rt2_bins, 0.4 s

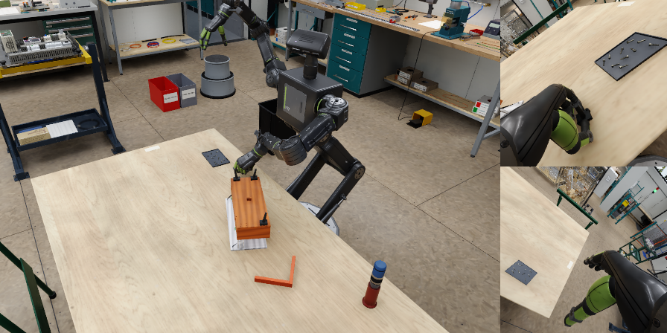R 308 -383 521, 0 0 -100, 100 0 0, 96, tips 15 -12 123, 21 106 124, 4 106 125, -13 107 122, -28 104 102. L 357 -34 -3, -5 -18 -98, -98 22 1, 7, tips 18 -31 107, 18 -61 108, 7 -44 63, -10 -42 57, -21 -41 52. Base. Camera 1195 1302 1103, -45 -69 -56, -84 54 2

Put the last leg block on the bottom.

0 128 128 128 128 128 128 0 128 128 128 128 128 128 128 128 128 128 128 128 128 128 128 128 128 139 128 128 128 255 128 128 128 128 128 128 128 128 128 127 127 127 128 128 128 128 128 128
